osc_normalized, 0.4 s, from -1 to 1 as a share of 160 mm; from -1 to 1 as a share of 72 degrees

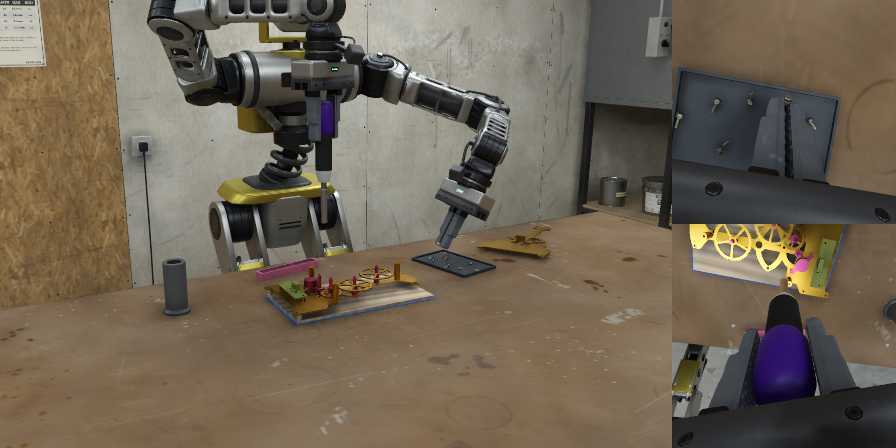R 507 -158 299, -1 0 -100, 37 -93 0, 35. L 464 139 52, -6 -47 -88, -98 -14 14, 2. Base. Camera 1568 -702 450, -85 46 -25, 47 88 -1

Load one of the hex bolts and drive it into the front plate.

[-0.143, 0.544, 0.048, -0.003, 0.000, -0.136, 0.55, -0.010, -0.220, 0.117, -0.345, -0.033, -0.099, 0.91, 0.000, 0.000, 0.000]
